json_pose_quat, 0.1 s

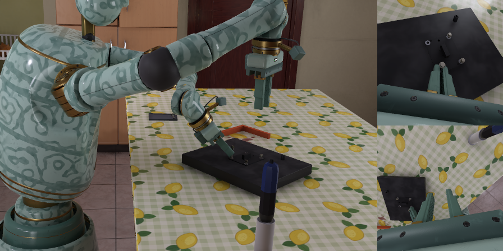R 569 -380 293, 0 0 -100, -63 -78 0, 26. L 566 -99 61, 67 4 -74, 6 -100 0, 4. Base. Camera 211 -1537 617, 15 94 -31, 99 -14 4
{"right": {"position": [0.569, -0.380, 0.293], "rotation": [0.001, 0.943, -0.331, 0.002], "gripper": 0.026}, "left": {"position": [0.566, -0.099, 0.061], "rotation": [0.010, -0.933, -0.027, -0.358], "gripper": 0.004}, "base": [0.000, 0.000, 0.000]}

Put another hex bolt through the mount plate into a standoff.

{"right": {"position": [0.570, -0.380, 0.293]}, "left": {"position": [0.565, -0.100, 0.059], "rotation": [0.012, -0.932, -0.026, -0.360], "gripper": 0.000}}
